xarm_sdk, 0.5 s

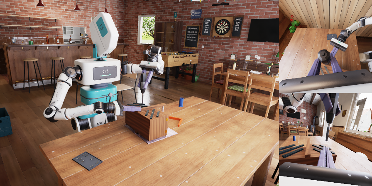R 507 32 986, 43 90 -11, 90 -43 0, 2. L 517 43 1142, 15 -55 -82, -97 -26 0, 34. Base. Camera 1385 -744 1457, -72 63 -30, 65 76 4
right.set_servo_cartesian([506.7, 31.9, 985.9, -178.4, -83.9, 63.1])
right.set_gripper_position(11)
left.set_servo_cartesian([517.1, 43.1, 1141.8, -179.9, -34.8, -75.0])
left.set_gripper_position(227)
base.move(0.0, 0.0, 0.0)

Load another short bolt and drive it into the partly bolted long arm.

right.set_servo_cartesian([506.4, 32.0, 986.1, -178.7, -83.9, 63.3])
right.set_gripper_position(0)
left.set_servo_cartesian([513.0, 32.9, 1138.0, -179.9, -34.8, -75.0])
left.set_gripper_position(161)
